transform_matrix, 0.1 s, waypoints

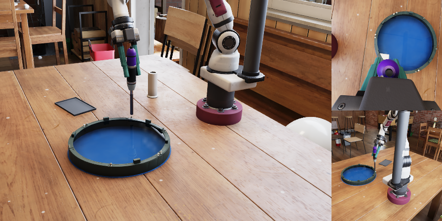R 335 -35 204, -2 42 -91, 100 4 0, 30. Camera 787 1018 585, -44 -80 -41, -88 47 3
matrix: -0.032 0.999 -0.016 0.335 0.909 0.036 0.416 -0.035 0.416 -0.001 -0.909 0.204; gripper: 0.030

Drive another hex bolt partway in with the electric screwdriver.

matrix: -0.080 0.992 0.092 0.315 0.913 0.036 0.407 -0.040 0.401 0.117 -0.909 0.198; gripper: 0.000
